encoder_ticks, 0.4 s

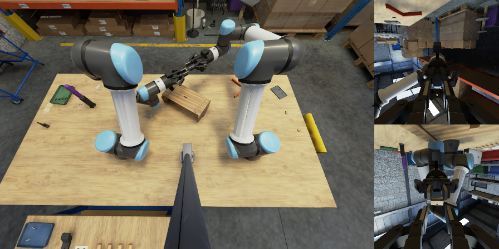R joints 7 35 75 21 28 0, 513 -16 272, -58 82 0, -82 -58 0, 30. L joints 12 32 133 255 47 0, 483 25 247, 57 -83 1, 82 57 1, 21. Camera -103 0 839, 38 0 -93, 1 -100 0
2126,2450,2905,2285,2369,2048,30,2185,2410,3567,4953,2581,2044,21

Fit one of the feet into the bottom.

2135,2445,2913,2288,2360,2048,30,2185,2410,3567,4953,2581,2044,0
